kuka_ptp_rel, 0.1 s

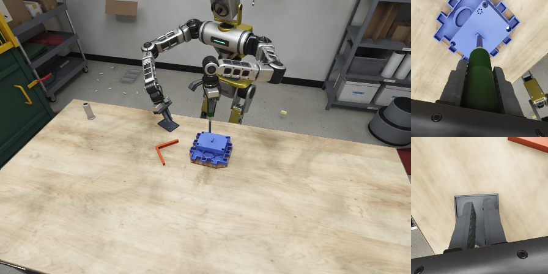R joints 74 30 -92 76 -81 64 -51, 494 -80 78, -7 39 -92, 100 5 -6, 12. L joints 96 39 -81 86 -87 103 5, 496 202 293, 0 1 -100, -67 -74 0, 30. Torso joints 418. Base. Camera 1228 693 983, -58 -41 -71, -58 82 0

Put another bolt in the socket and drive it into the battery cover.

R: PTP_REL {A1 1.55, A2 -1.56, A3 -2.50, A4 0.71, A5 -3.67, A6 1.69, A7 4.82}
L: PTP_REL {A1 -0.86, A2 2.27, A3 -0.11, A4 -0.10, A5 -0.69, A6 -0.81, A7 -0.32}
L: GRIP(0.3)
